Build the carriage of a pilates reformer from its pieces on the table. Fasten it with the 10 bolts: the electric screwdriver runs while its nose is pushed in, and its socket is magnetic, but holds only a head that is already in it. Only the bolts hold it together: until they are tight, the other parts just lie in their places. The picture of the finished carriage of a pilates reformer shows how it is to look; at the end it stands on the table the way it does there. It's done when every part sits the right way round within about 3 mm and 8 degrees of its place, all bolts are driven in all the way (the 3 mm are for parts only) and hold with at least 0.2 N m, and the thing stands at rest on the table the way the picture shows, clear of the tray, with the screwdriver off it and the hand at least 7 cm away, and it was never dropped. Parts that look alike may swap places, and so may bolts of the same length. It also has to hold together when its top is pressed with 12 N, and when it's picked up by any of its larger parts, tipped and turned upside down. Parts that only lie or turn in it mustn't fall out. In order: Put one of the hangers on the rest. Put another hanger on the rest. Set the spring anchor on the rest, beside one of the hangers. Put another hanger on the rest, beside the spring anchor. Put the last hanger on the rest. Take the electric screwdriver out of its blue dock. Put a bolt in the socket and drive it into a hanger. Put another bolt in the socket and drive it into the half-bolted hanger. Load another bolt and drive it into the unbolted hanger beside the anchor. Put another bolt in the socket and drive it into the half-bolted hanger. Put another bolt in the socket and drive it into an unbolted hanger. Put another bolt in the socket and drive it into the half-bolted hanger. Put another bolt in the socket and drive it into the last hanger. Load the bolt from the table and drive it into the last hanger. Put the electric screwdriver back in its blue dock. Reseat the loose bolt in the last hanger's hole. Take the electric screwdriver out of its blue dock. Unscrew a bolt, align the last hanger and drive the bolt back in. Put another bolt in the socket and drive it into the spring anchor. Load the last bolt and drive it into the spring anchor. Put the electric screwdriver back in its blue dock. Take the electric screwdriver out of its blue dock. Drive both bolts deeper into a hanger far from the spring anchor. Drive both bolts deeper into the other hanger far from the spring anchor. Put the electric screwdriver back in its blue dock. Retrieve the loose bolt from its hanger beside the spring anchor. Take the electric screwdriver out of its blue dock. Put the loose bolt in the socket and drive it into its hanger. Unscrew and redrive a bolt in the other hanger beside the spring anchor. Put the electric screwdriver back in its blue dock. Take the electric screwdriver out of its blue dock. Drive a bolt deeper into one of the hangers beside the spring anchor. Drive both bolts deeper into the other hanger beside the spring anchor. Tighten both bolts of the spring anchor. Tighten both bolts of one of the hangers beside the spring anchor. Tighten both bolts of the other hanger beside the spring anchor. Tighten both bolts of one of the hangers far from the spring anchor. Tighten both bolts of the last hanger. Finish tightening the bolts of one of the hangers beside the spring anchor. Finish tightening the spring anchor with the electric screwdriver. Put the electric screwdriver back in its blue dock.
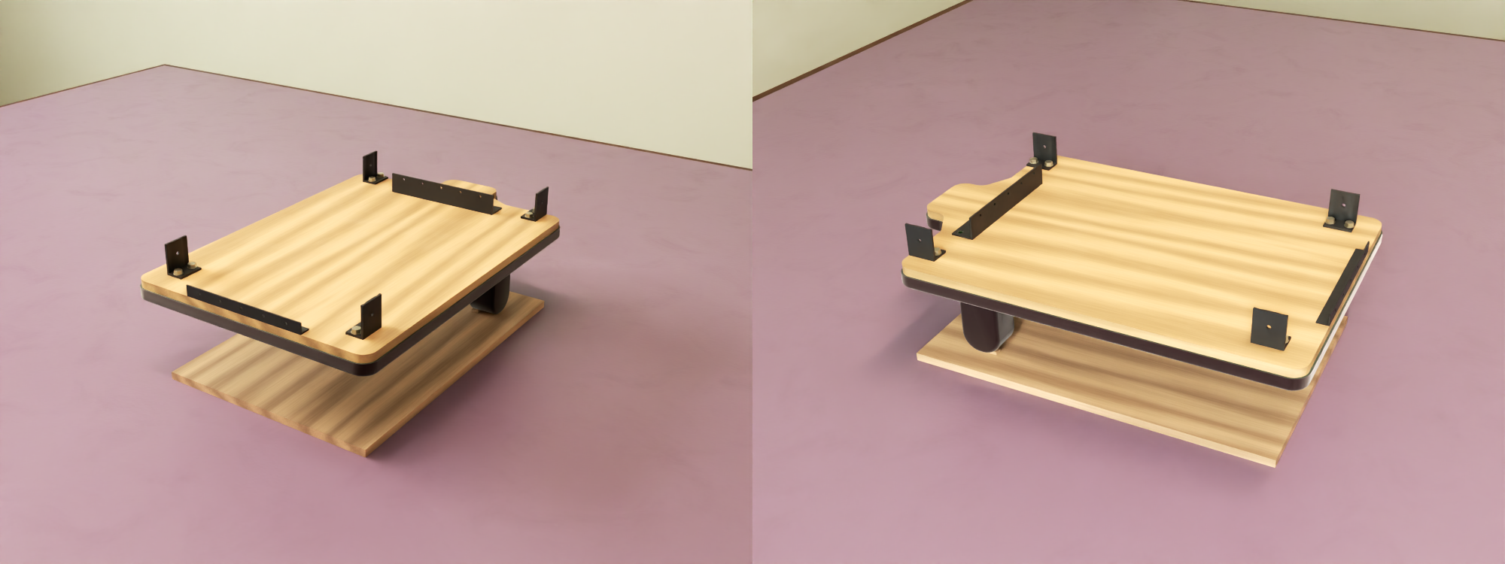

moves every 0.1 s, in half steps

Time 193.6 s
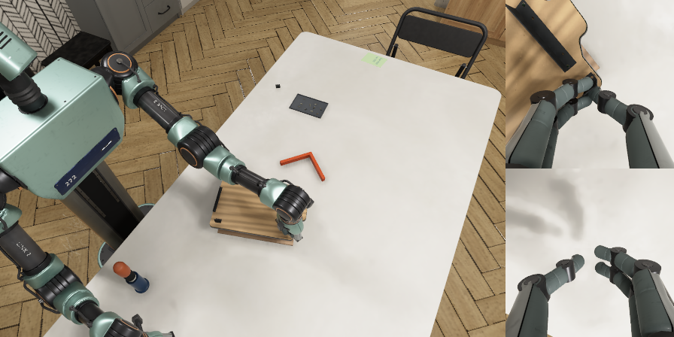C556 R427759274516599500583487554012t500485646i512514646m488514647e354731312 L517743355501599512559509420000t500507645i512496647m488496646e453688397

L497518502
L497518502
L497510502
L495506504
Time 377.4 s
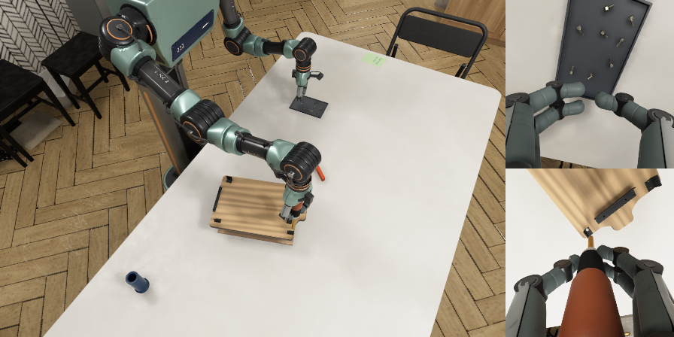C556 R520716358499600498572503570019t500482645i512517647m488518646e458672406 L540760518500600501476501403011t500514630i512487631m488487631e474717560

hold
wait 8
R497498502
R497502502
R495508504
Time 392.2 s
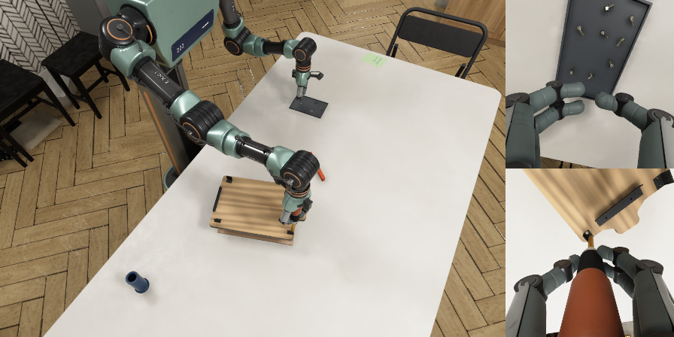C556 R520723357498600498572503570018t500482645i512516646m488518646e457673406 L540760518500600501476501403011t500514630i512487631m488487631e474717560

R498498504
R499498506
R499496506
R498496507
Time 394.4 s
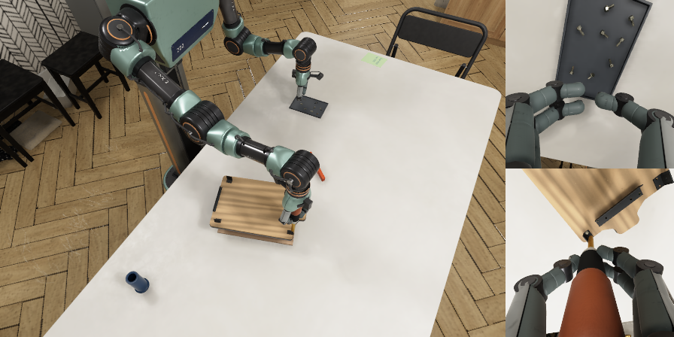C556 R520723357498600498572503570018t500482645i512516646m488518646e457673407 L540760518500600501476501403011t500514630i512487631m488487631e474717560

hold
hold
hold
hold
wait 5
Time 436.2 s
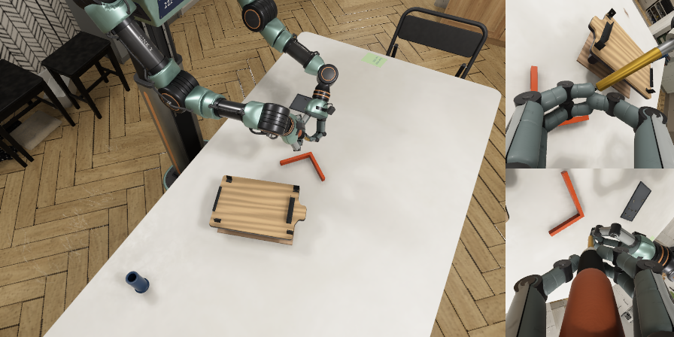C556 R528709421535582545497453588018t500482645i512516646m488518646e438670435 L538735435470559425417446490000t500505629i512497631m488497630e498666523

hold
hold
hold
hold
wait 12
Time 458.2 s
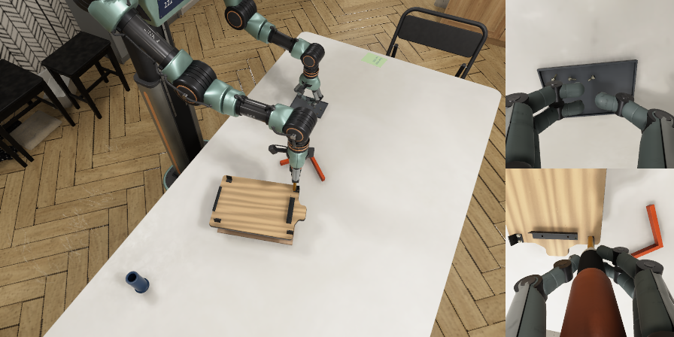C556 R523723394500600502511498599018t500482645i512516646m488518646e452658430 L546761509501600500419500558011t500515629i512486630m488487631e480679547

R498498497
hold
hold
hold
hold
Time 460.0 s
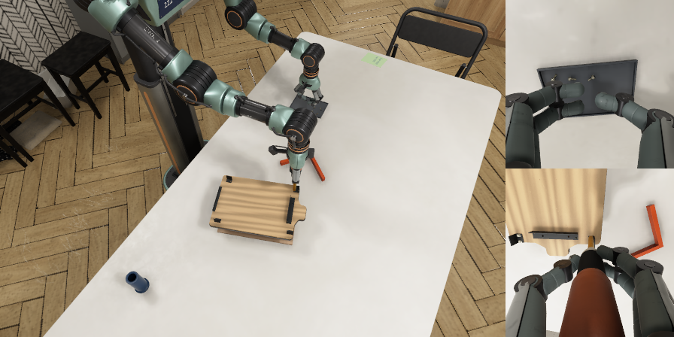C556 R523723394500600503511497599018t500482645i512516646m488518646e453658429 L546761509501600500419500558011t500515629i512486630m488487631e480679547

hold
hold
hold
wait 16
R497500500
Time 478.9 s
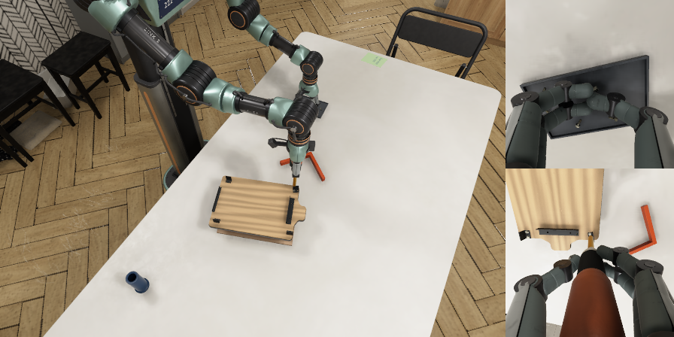C556 R523715394500600503511497599018t500482645i512516646m488518646e452659430 L546769510501600500427501569000t500506628i512495630m488497630e482678546

L498466501
L496468501
L496478501
hold
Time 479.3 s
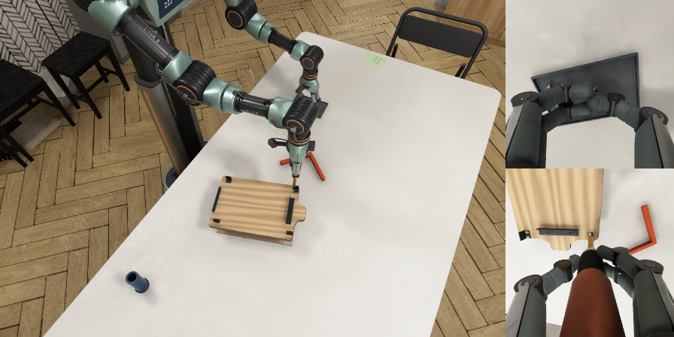C556 R523715394499600503511497599018t500482645i512516646m488518646e452659430 L546764510501600500427501569000t500506628i512496630m488497630e480679548

L498498501
hold
hold
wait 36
R498492501 L496498495497498500500
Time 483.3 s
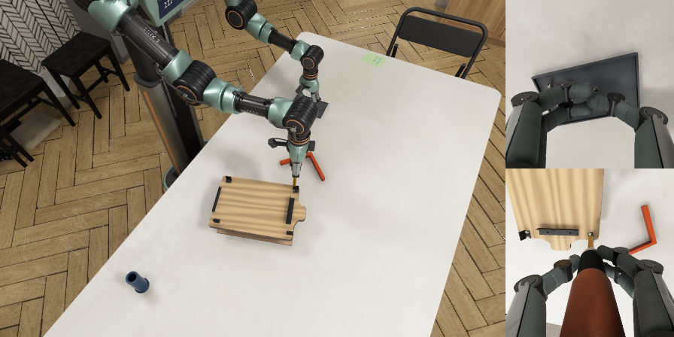C556 R523715394500600503511497599018t500482645i512516646m488518646e452659430 L546764510501600500427501569000t500506628i512496630m488497630e480679548

R500486503 L497496485494492502500
R503478510505498496500 L495494466489482506500
R507474520512492493500 L494492445483472510500
R515472534525484487500 L493488423476462515500
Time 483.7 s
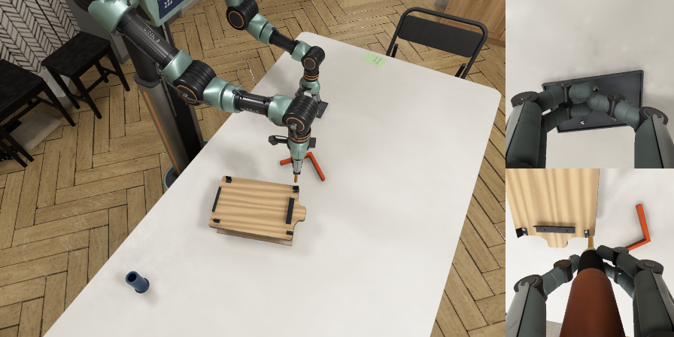C556 R524712396502600507508493599018t500482645i512516646m488518646e452658430 L545763503497600492420502560000t500506628i512496630m488497630e482678546

R524470549536476481500 L492482409473454520500
R532468563547472476500 L494474398469450523500
R535468571552470469500 L494470400472450526500
R533472572549472469500 L493466403471452529500
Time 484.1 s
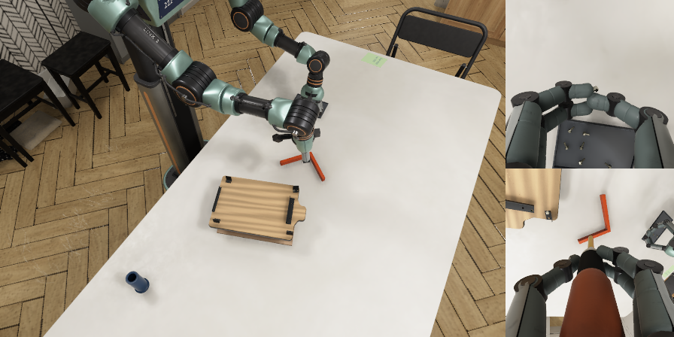C556 R531706408513592537487465593018t500482645i512516646m488518645e453656426 L544759483488595471405497530000t500506628i512496630m488497630e487676539

R529480566540478473500 L493460403473452530500
R519496553529486481500 L494456408475452533500
R511510539514494489500 L496450411476454535500
R507514527506498495500 L499446411477456539500
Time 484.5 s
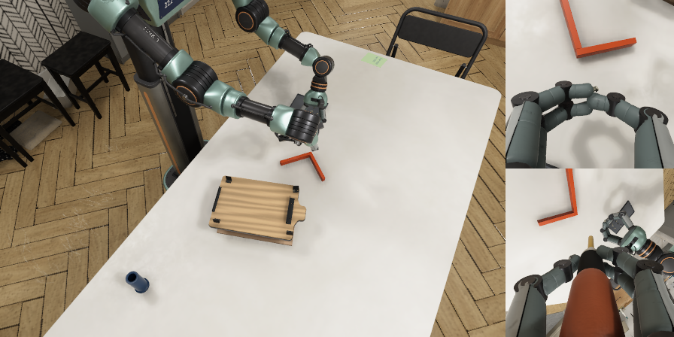C556 R536705419520580557471449581018t500482645i512516646m488518645e454655425 L543750463481584450403477498000t500506628i512496630m488497630e491673533

R503512518 L500442413478456541500
R499506508 L502442422480460540500
L500444433482466536500
R497498502499500498500i500477490 L499452448485474531500
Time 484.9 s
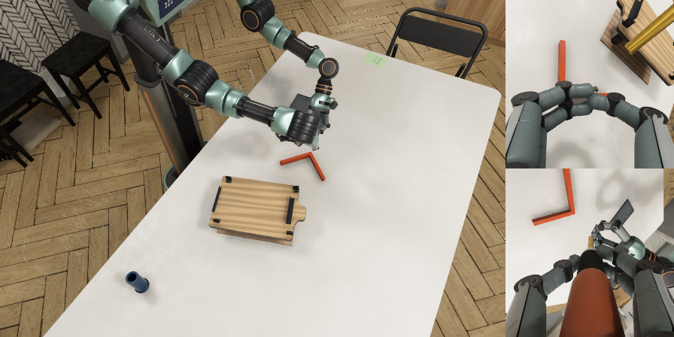C556 R537707422520579558471449581018t500482645i512516646m488518645e454655426 L544739446476570433417450478000t500506628i512496630m488497630e496669528

R497496502 L497464465491482522500
L497478482496490511500
L498488494497496502500
L498496501498498501500
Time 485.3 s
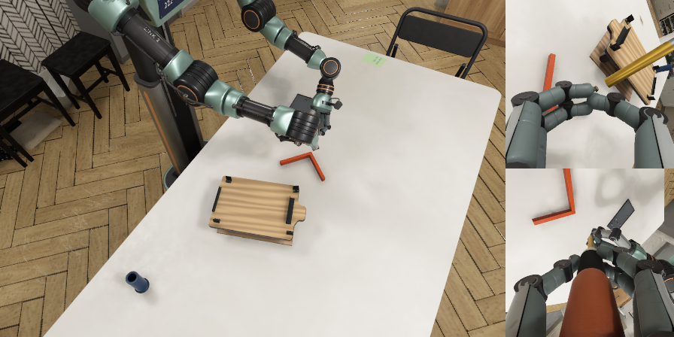C556 R537707422521579557470449581018t500482645i512516646m488518645e454656426 L544734441475564428424440473000t500506628i512496630m488497630e497668526

hold
hold
hold
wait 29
R500496503
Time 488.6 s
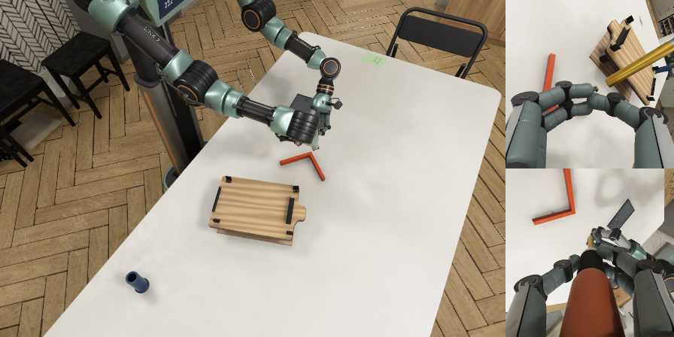C556 R537707422521579557471449581018t500482645i512516646m488518645e454656426 L544734441475564427425440473000t500506628i512496630m488497630e497668526

R501500504
R503502508
R502504509
R500502507
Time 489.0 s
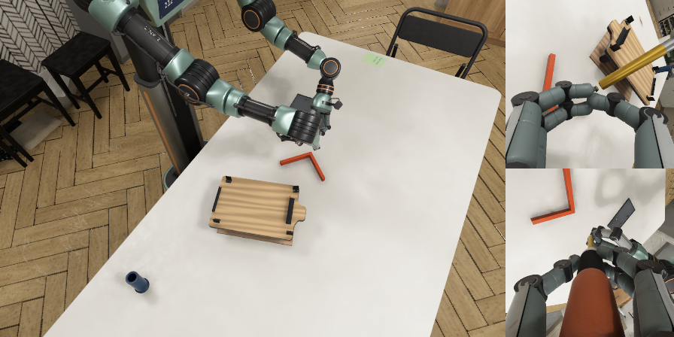C556 R538709423521579557470449581018t500482645i512516646m488518645e455655427 L544734441475564427425440473000t500506628i512496630m488497630e497668526

R498502507
R498502504
R498502504
R498500504
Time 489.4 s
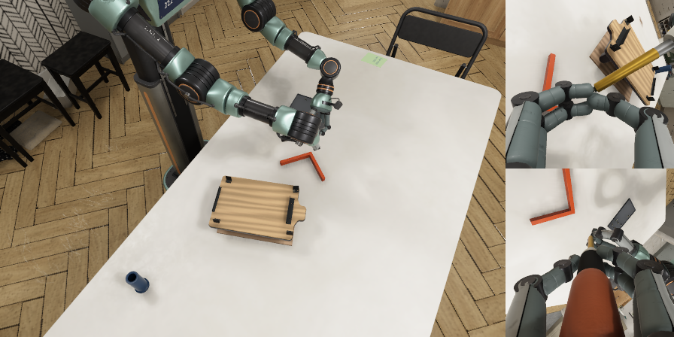C556 R538710423521579557470449581018t500482645i512516646m488518645e455655427 L544734441475564427425440473000t500506628i512495630m488497630e497668526

Lm500502499
R498496504496484488500
R500496503489456468500
R500496500484436455500
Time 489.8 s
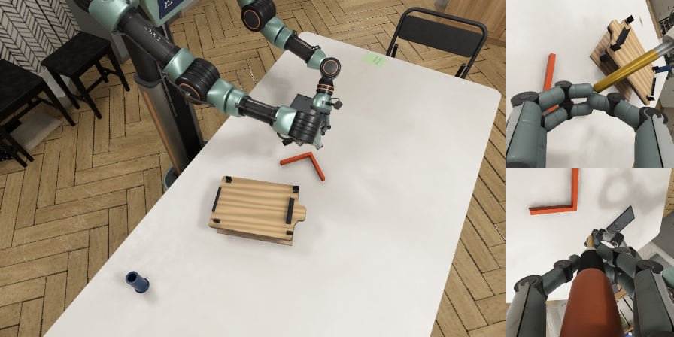C556 R539710424521579558449459575018t500482645i512516646m488518645e455655427 L544734441475564427425440473000t500506628i512495630m488497630e497668526

R498496501482432451500 Lt500498499i500502499
R497496502489462471500
R495496504502514509500
R495498504514554539500
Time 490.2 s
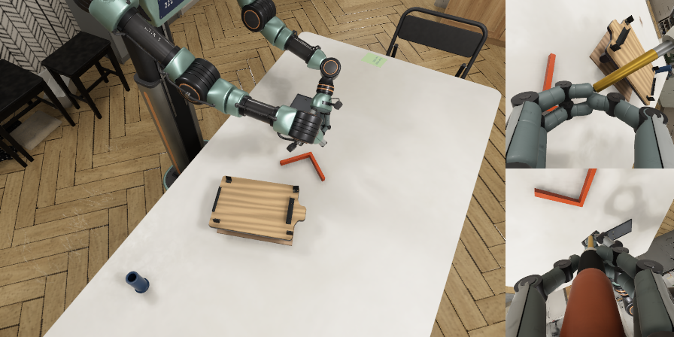C556 R539710424521580557437467570018t500482645i512516646m488518645e455655427 L544734441475564427425440473000t500505628i512495630m488497630e497668526

R497498502518568549500
R497496502521572552500
R497496502521572552500
R495496504518572551500 Lt500498499
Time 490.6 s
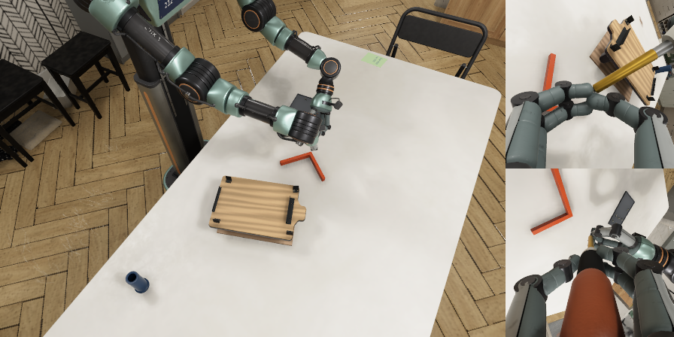C556 R538710424521579558494442581018t500482645i512516646m488518645e455655427 L544734441475564427425440473000t500505628i512495630m488497630e497668526

R495496504518570549500 Li500503499m500503499
R496496505510540527500 Lt500497498m500503498
R497498502497486490500
R498498501486446461500 Li500503498
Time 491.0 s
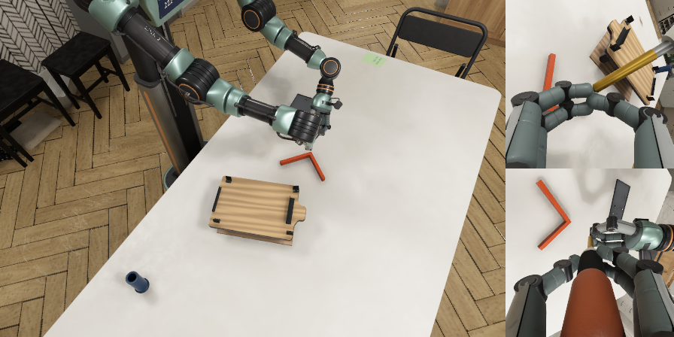C556 R538710424521579557509440579018t500482645i512516646m488518645e455655428 L544734441475564427425440473000t500505628i512495630m488497630e497668526

R498496501482430449500 L497496500
R498494501485444459500
R497492500492470479500
R497492500498492494500
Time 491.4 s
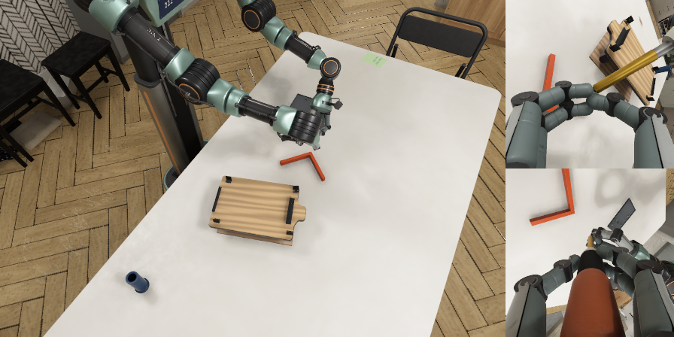C556 R538710424520579557471449581018t500482645i512516646m488518645e455655427 L544734441475564427425440473000t500505628i512495630m488497630e497668526

R496492498
Lt500499500i500502500m500502500
hold
hold
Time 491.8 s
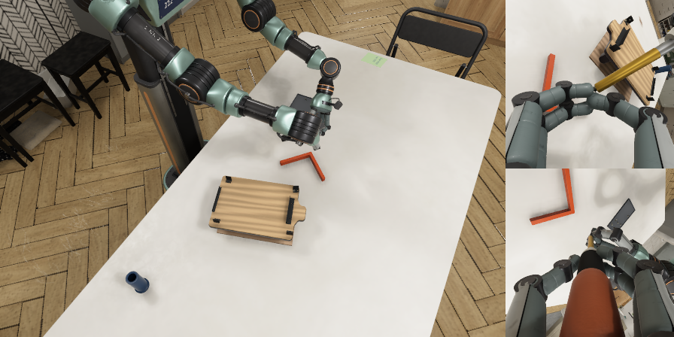C556 R538709423521579558471449581018t500482645i512516646m488518645e455655427 L544734441475564427425440473000t500505629i512496630m488497630e497668526

Lt500498499i500502499m500502499
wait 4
R497494502
R496494501
R496494501
L497498502
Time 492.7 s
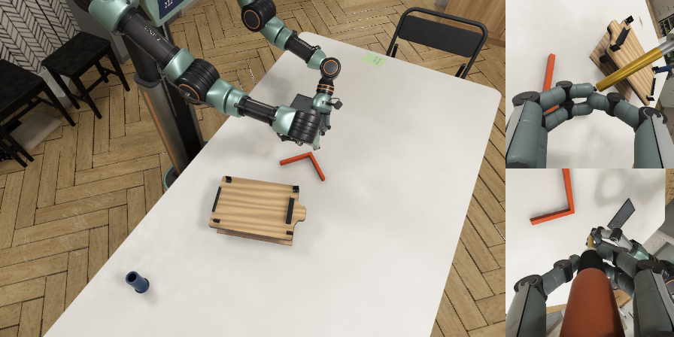C556 R538709423521579558471449581018t500482645i512516646m488518645e455655427 L544734441475564427425440473000t500505629i512496630m488497630e497668526

L497496502
L497498502
hold
Rm500473487
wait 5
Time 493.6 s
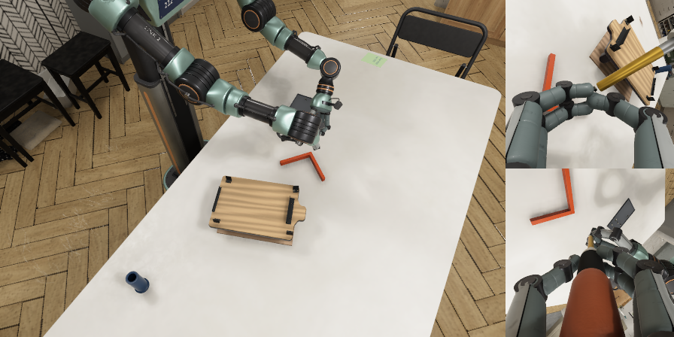C556 R538709423521579558471449581018t500482645i512516646m488518645e455655427 L544734441475564427425440473000t500505629i512496630m488497630e497668526

R496494501
R494494499
R496494498
R496492498
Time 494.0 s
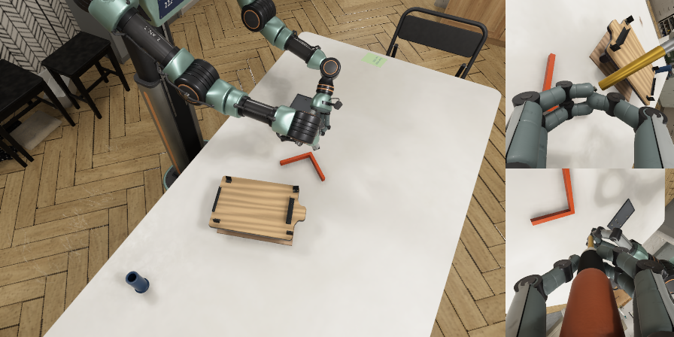C556 R538709423521579558471449581018t500482645i512516646m488518645e455655427 L544734441475564427425440473000t500505629i512496630m488497630e497668526

R496492498 L498496501
R495490496
R496490498
L497496502
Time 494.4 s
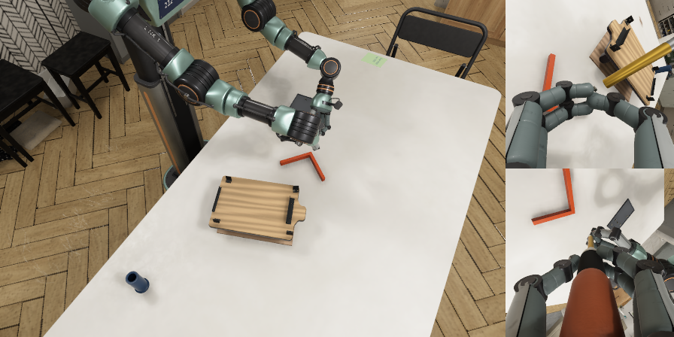C556 R538708422521579558471449581018t500482645i512516646m488518645e455655426 L544734441475564427425440473000t500505629i512496630m488497630e497668526

R497494500 L497498502
hold
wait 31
R497496502
R498498504
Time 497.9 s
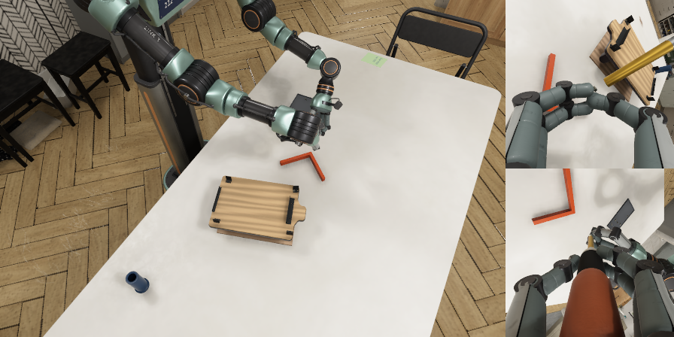C556 R538708422521579558471449581018t500482645i512516646m488518645e455655426 L544734441475564427425440473000t500505629i512496630m488497630e497668526

R499502506
R499504506
R499504506
R499502506 L497496502
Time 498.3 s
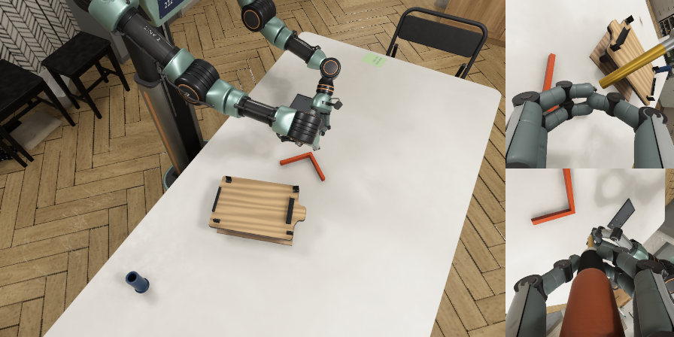C556 R538709423521579558471449581018t500482645i512516646m488518645e455655426 L544734441475564427425440473000t500505629i512496630m488497630e497668526

R499500506
R498500504
R498500504
R498500504
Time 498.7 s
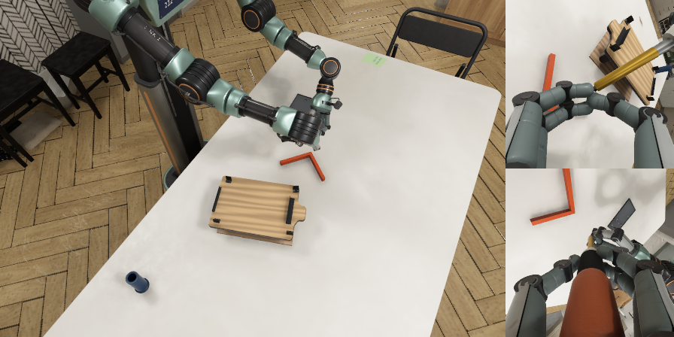C556 R538710423521579558471449581018t500482645i512516646m488518645e455654427 L544734441475564427425440473000t500505629i512496630m488497630e496668526

R499500506
R499500506 L498496501
R499500506498496497500
R498500504492470479500 Lt500497498m500503498
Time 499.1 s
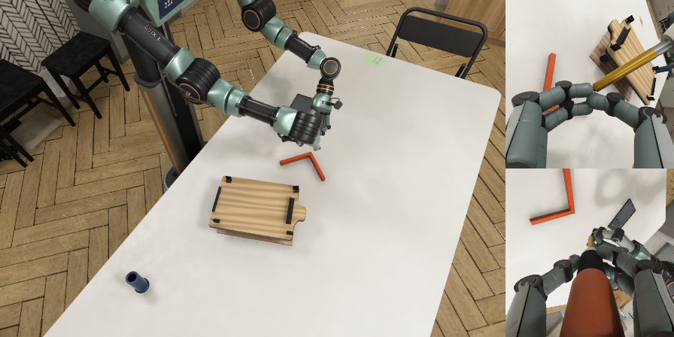C556 R539710424520579557470449581018t500482645i512516646m488518645e456654427 L544734441475564427425440473000t500505629i512495631m488497630e497668526

R497498502485444459500 Li500503498
R497498502482432449500 Li500504498
R497498502485440456500 Lt500496498m500504498
R497498502497488490500
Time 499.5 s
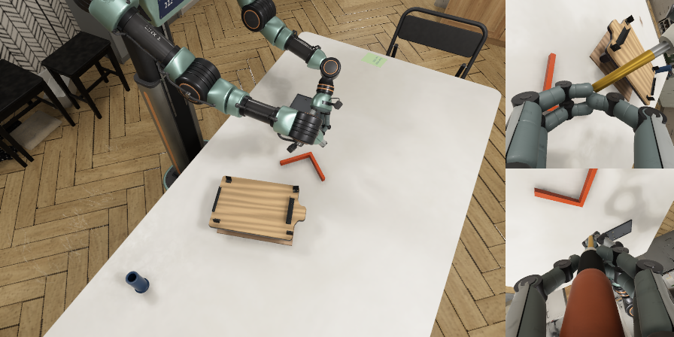C556 R539711424520579557428473563018t500482645i512516646m488518645e456654427 L544734441475564427425440473000t500505629i512495630m488497630e497668526

R497496502509538526500
R495498504517564547500
R496496505518570551500 Lt500497498m500503498
R496496505518572551500 Lt500498499i500503499m500502499
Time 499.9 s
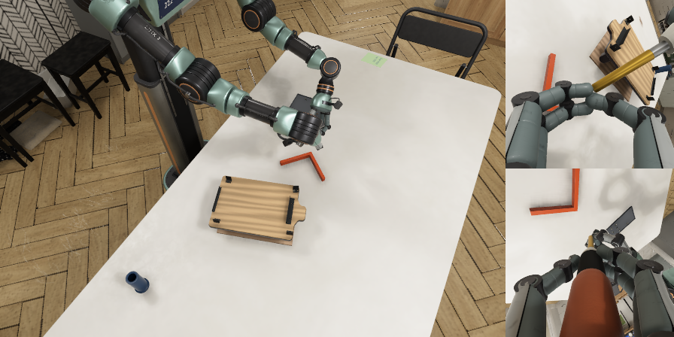C556 R539711424520579557462452579018t500482645i512516646m488518645e456654427 L544734441475564427425440473000t500504629i512495631m488497630e497668526

R496496505519574553500
R495496504521572552500
R497498502516560543500
R497498502504514509500
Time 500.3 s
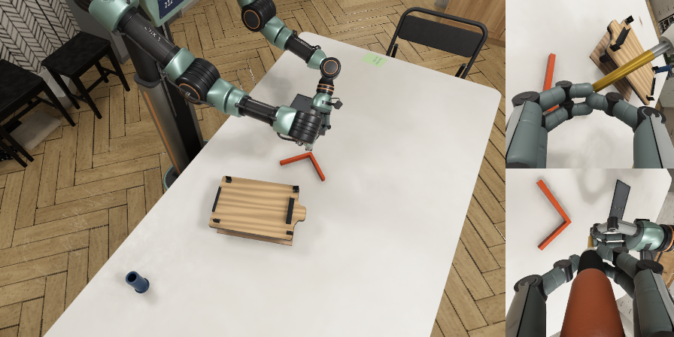C556 R538711424521579557521439576018t500482645i512516646m488518645e455655427 L544734441475564427425440473000t500504629i512495631m488497631e497668526

R498498504490464473500 Lm500503498
R498498504483434453500 Li500503498
R500498503482432451500
R498496501488454467500
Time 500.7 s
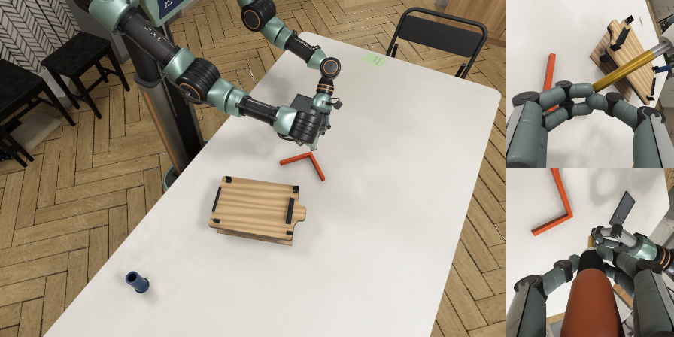C556 R539711424520579557481446582018t500482645i512516646m488518645e456654427 L544734441475564427425440473000t500504629i512495631m488497631e497668526

R497494500 Lt500497498
R494492499499496496500 Lm500504498
R494492499 Lt500498499m500503499
hold
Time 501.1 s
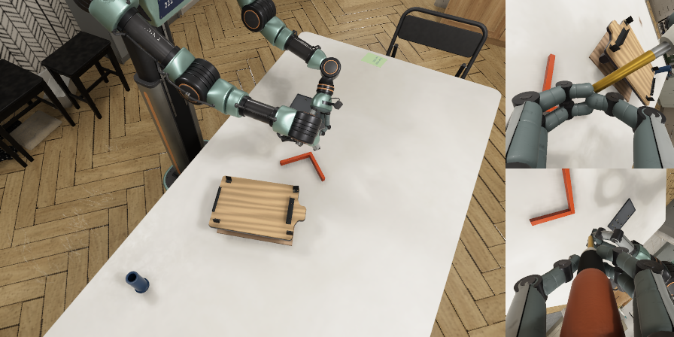C556 R538710424521579557471449581018t500482645i512516646m488518645e455655427 L544734441475564427425440473000t500504629i512496630m488497631e497668526

hold
Lt500498498m500503498
hold
hold
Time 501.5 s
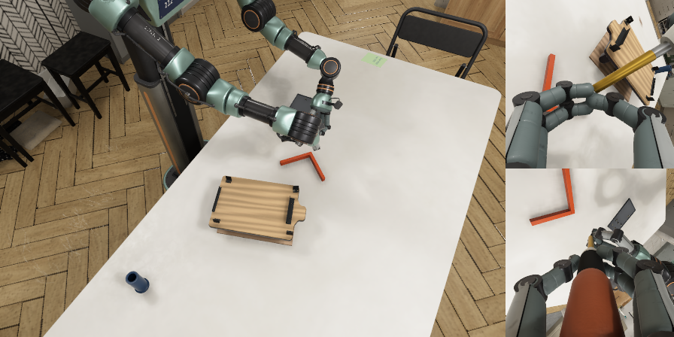C556 R538710424521579558471449581018t500482645i512516646m488518645e455655427 L544734441475564427425440473000t500505629i512496630m488497631e497668526

hold
hold
hold
hold
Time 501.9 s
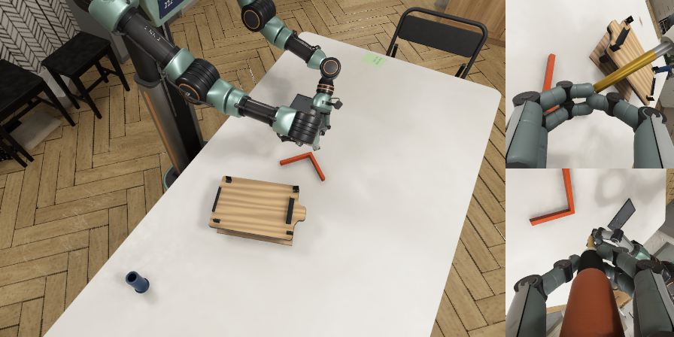C556 R538710424521579558471449581018t500482645i512516646m488518645e455655427 L544734441475564427425440473000t500505629i512496630m488497631e497668526

hold
hold
hold
hold
hold
hold
hold
hold
Li500502499
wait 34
L496498501t500499499i500500499m500500499
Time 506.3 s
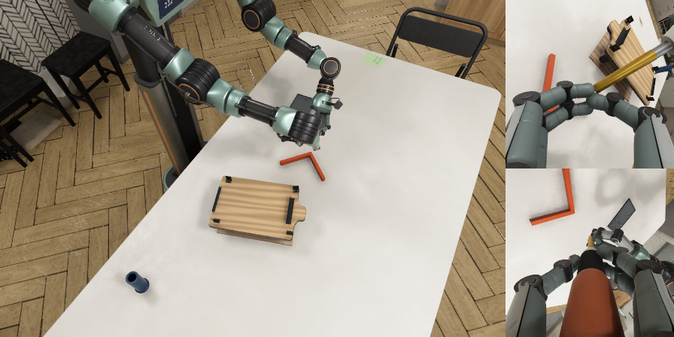C556 R538710424521579558471449581018t500482645i512516646m488518645e455655427 L544734441475564427425440473000t500505629i512496630m488497631e497668526

Lt500505500i500495500m500495500
L497498500t500509501i500491501m500490500
L497498500t500509501i500491501m500490500
Li500493501
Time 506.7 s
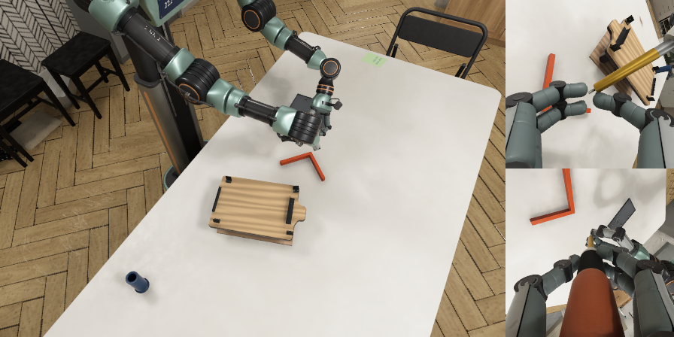C556 R538710423521579557471449581018t500482645i512516646m488518645e455655427 L544734441475564427425440473008t500513630i512488631m488488630e497668526

Li500497500
hold
hold
R496492498 L499500508504496502500
R492488493496500501500 L500508520510490507500
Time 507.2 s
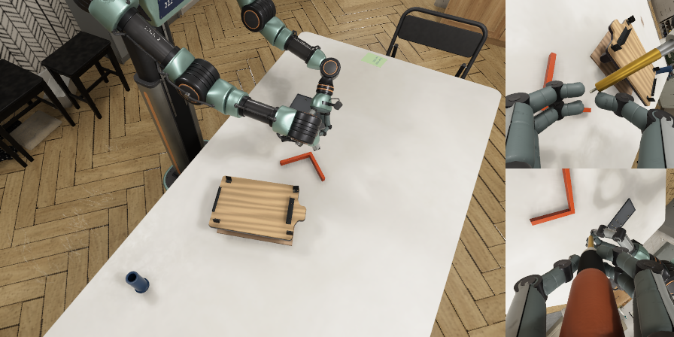C556 R538710423521579557471449581018t500482645i512516646m488518645e455655427 L544735442476565428426440470011t500514630i512487631m488486630e496668526

R488486477488498504500 L503522540519480516500
R480490460479498508500 L505532561529472523500
R476494441465498513500 L507542580539460529500
R472500429454500519500 L508548591544452532500
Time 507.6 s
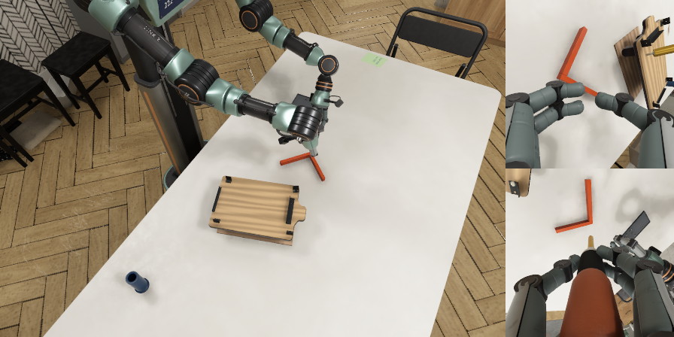C556 R534709413514590542473463589018t500482645i512516646m488518645e455655426 L546743455479576439447439442011t500514630i512487631m488486630e494671531

R470506423450500520500 L509550600545446531500
R469516421450500520500 L512546600546442528500
R470520430456500518500 L512542603547438523500
R473520443463500515500 L513534602545436521500
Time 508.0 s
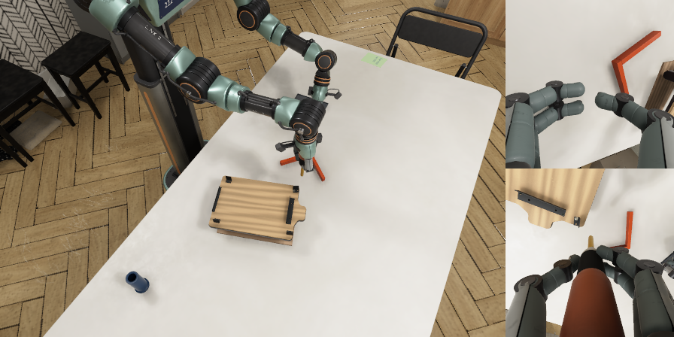C556 R529713397502599511476490597018t500482645i512516646m488518645e456654427 L549753476485590458489457410011t500514630i512487631m488486630e492674538

R481514464476500508500 L513530605545434517500
R488510484488498504500 L513526602541432512500
L513524605540430507500
R497498500 L513520605540430503500
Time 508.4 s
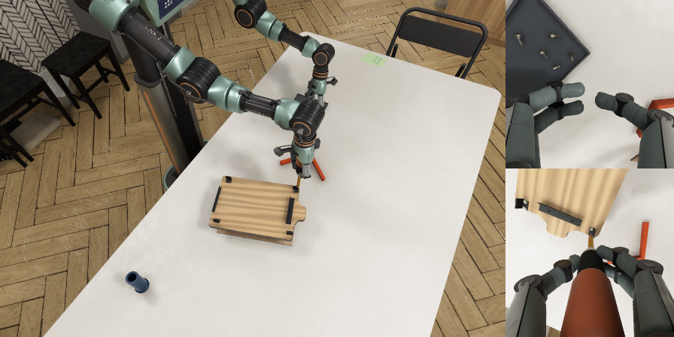C556 R527715393499600503476497597018t500482645i512516646m488518645e456654428 L552758498492598481537485408011t500514630i512487631m488486630e489676545

L514514597537432500500
L513508582530440497500
L512502563524454495500
L505500544516470495500
